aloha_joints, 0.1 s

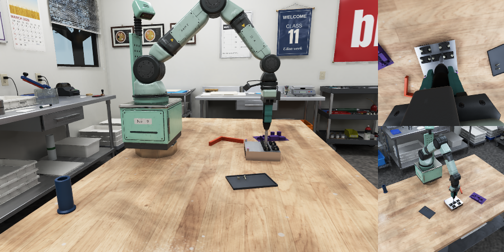R joints -4 42 0 102 1 37 1, 494 9 167, 0 1 -100, 5 -100 -1, 33. Camera 391 -1065 372, -21 95 -22, 98 21 -2
[-0.078, 0.729, -0.004, 1.772, 0.015, 0.641, 0.014, 0.35]

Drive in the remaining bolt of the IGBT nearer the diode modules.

[-0.081, 0.737, -0.008, 1.779, 0.012, 0.625, 0.017, 0.00]
